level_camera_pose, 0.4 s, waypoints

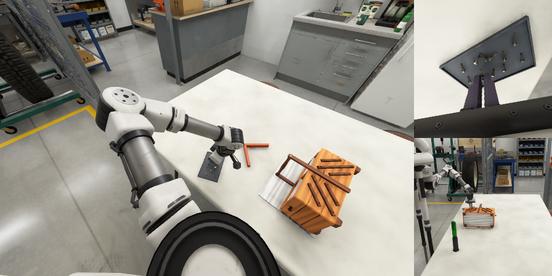R 29 634 413, -31 93 21, -58 0 -81, 6. Base. Head 5 49. Camera 665, 0 76 65, 100 0 0
R507658353469593521442500419006 B500500500 E500500

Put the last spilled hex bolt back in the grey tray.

R507662353470593522441500419004
